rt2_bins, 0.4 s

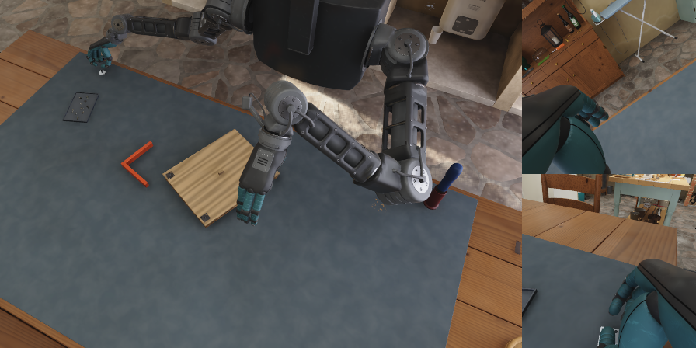R 64 -868 27, 48 5 -88, 11 -99 0, 8, tips 17 31 107, 18 63 108, 7 44 74, -10 40 66. L 517 73 416, 0 0 -100, -100 0 0, 96, tips 15 12 123, 21 -106 124, 4 -106 125, -13 -107 122. Base. Camera 903 277 1172, -49 -24 -84, -44 90 0

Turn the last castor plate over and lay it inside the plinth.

0 117 127 125 119 204 127 235 128 128 128 128 128 128 128 128 128 128 128 128 128 128 128 128 128 128 0 128 128 128 128 128 128 128 128 128 128 128 128 128 128 128
